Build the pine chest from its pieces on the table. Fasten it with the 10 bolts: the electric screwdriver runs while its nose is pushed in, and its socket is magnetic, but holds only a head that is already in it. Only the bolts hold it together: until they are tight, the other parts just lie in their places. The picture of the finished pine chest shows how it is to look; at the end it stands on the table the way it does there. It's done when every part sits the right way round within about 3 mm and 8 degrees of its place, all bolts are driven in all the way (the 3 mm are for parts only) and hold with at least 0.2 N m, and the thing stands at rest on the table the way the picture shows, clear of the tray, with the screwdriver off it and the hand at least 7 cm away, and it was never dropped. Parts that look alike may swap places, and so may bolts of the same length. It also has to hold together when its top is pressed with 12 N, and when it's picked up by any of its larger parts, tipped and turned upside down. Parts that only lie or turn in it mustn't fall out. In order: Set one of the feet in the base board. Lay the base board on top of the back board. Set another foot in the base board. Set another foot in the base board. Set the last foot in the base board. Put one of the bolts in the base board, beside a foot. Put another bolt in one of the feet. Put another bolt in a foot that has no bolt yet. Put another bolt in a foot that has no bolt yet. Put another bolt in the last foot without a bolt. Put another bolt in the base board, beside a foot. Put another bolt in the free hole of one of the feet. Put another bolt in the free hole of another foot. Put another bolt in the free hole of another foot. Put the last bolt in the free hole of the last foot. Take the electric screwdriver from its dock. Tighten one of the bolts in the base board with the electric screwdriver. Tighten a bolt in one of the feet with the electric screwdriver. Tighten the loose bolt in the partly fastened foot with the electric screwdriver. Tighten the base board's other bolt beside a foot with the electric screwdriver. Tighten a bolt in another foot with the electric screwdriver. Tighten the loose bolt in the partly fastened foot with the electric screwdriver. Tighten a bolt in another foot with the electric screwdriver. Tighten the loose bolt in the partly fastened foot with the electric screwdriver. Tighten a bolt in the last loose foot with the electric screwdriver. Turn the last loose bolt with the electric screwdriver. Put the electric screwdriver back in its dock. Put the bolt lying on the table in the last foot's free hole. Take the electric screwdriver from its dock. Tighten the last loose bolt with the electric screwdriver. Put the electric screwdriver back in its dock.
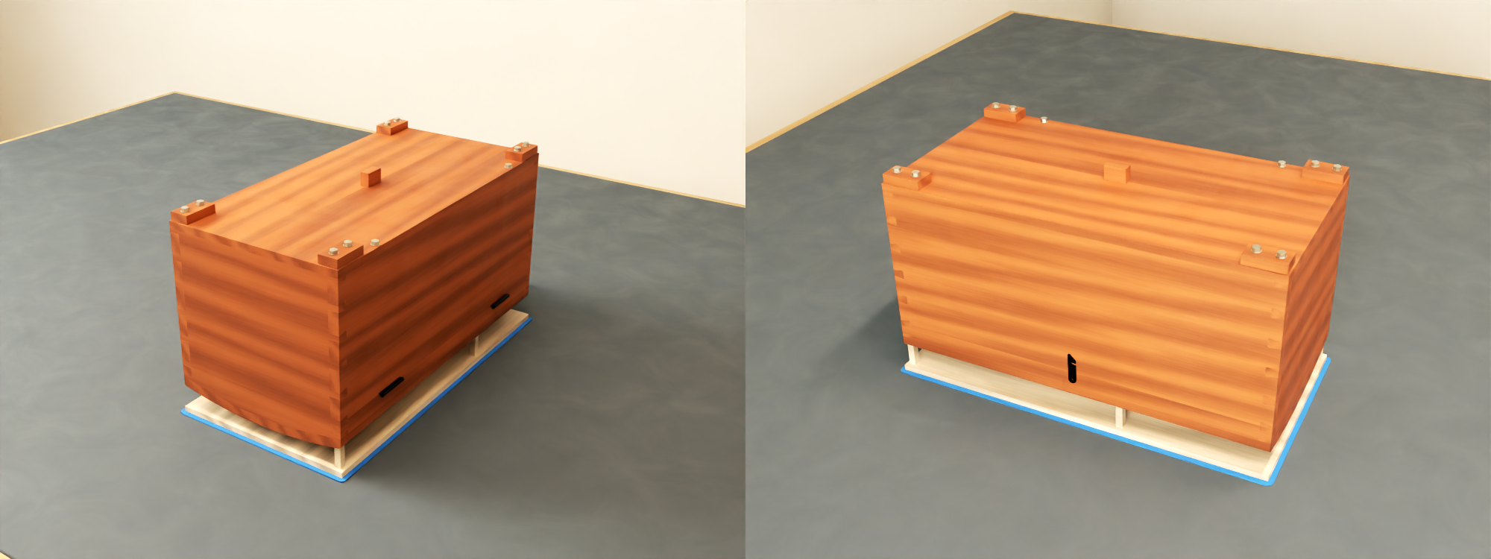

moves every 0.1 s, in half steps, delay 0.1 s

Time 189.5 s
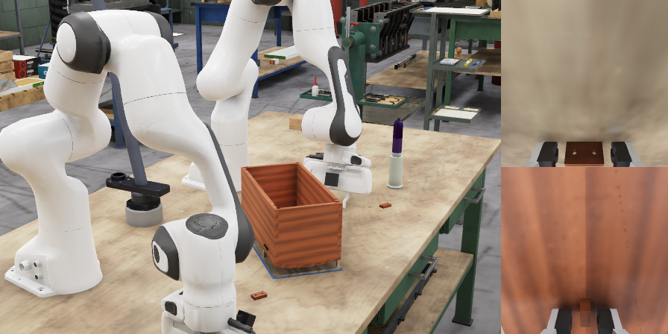C519 R483688515500600500578500437020e441551576 L557690724486594469591500458043e523540752

R500502500 L500500500500500500460
L500500500500500500465
R500500500500498500480
hold
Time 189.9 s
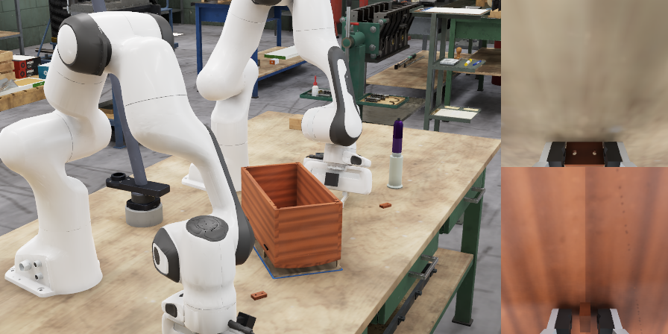C519 R483689515500600500578500437020e441551576 L557690724486594469591500458031e523540752

R500500500
hold
hold
hold
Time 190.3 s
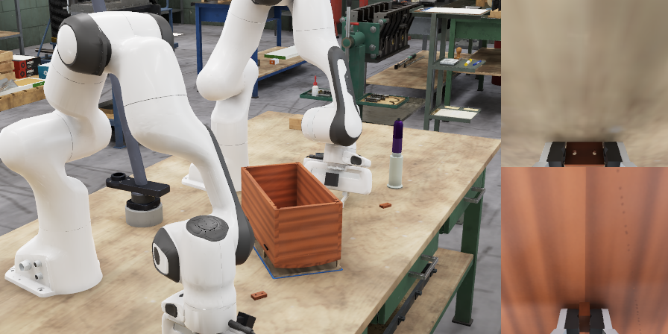C519 R483689515500600500578500438007e441551576 L557690724486594469591500458031e523540752

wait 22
R500498500 L500498500
R500494500 L500494500
R501486501500502500500 L500488500
R501476501500504500500e498486518 L501480501501500499500
R502464506500510500500 L504468504504500499500
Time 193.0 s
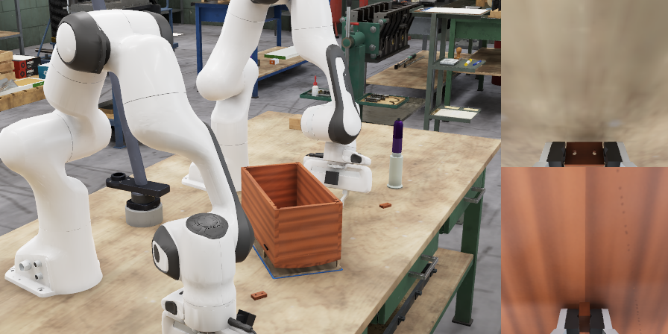C519 R483686516500600500577500437007e440550578 L557687724486594469591500458031e520538753

R506452513500520500500 L505456509506500498500
R507442523499532501500 L510442515507500496500
R511436536499542501500 L516432521512502495500
R513430550500552500500 L523422525513502494500
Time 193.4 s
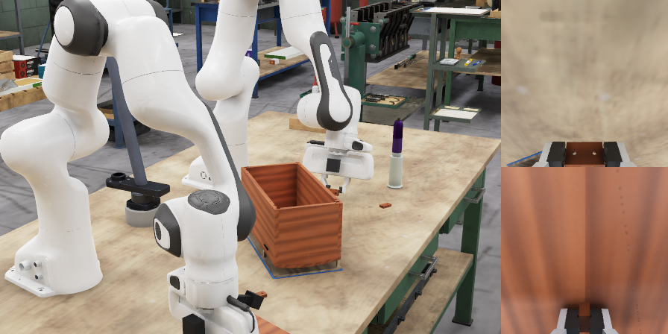C519 R485675520500600499561499421007e437542586 L560676727488596475591500458031e509531759

R517428565500562500500 L525414531513500494500
R521430575500566500500 L530410537510500494500
R522436585501564501500 L533408543512500495500
R522440591501560501500 L534406544512500495500
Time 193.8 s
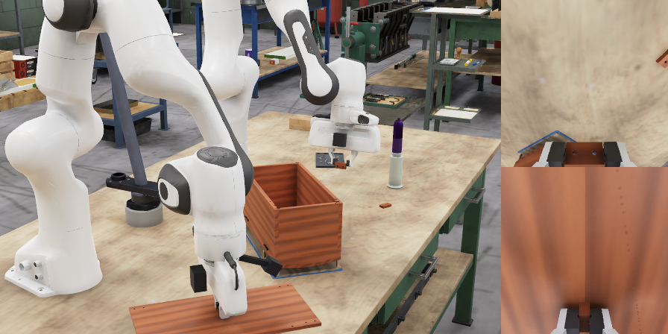C519 R489661536501600499517499401007e427533599 L565657734492598484591500458031e491526772

R525446598501556501500 L534404544513500494500
R528450601501554501500 L533406543512500495500
R528454604501550501500 L533406543512500495500
R528456604501546499500 L532412542512500495500
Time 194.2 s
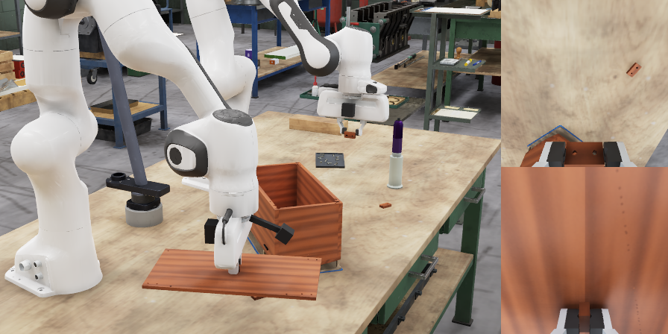C519 R494650557500600499476499403007e415528606 L572637744496600492591500458031e476526778

R528460604501544499500 L529420536510500496500
R528464604501542501500 L524434530509500498500
R531468607501538501500 L520446522506502498500
R532470608501536499500 L516462515506502498500
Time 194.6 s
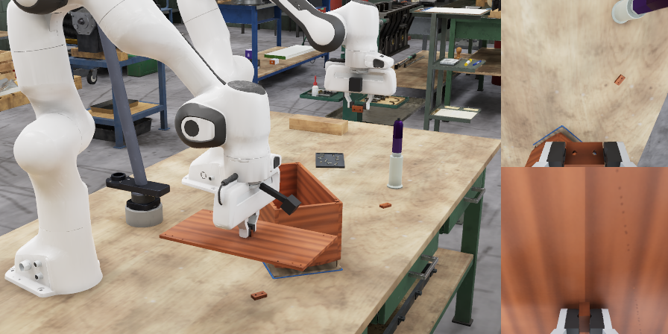C519 R500643579500600499446499416007e407527611 L578622750499600498591500458031e470527780

R530474609501536499500 L511476509
R529476611500534500500 L505488503
R530478612501532501500 L501496501
R530478612503530500500
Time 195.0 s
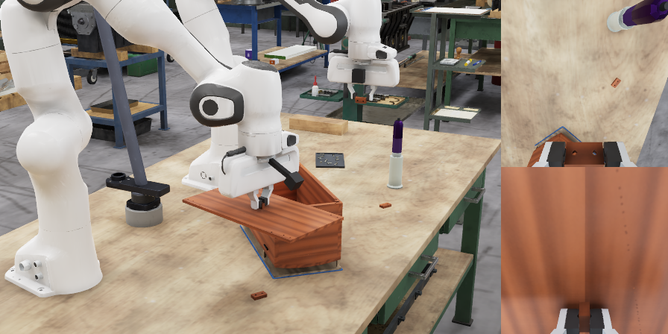C519 R507638602500600499425499434007e406526615 L579619752500600500591500458031e470527780

R529480611501530499500
R529486611500528500500
R532490611500528500500
R530494609503526500500
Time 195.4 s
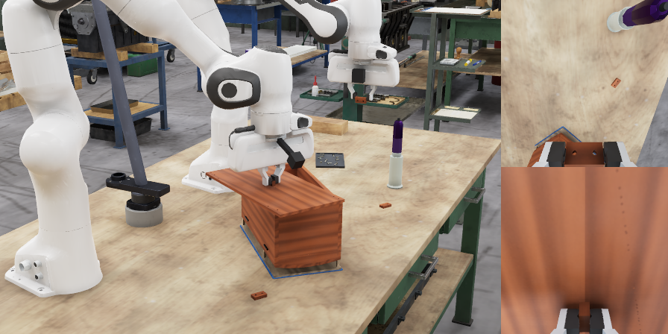C519 R513635625499600499412499453007e409527618 L579619752500600500591500458031e470527780

R530496609501524499500
R529502605501520499500
R528508601501518499500
R525514588501516499500
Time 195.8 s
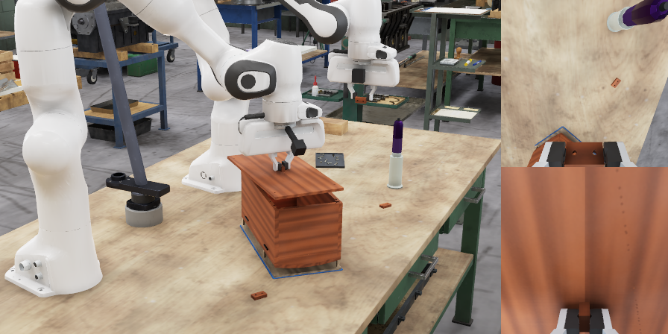C519 R519635648500600500405500468007e417528622 L579619752500600500591500458031e470527780

R520520571501512499500
R514524552501506499500
R509526535500504500500
R506524519
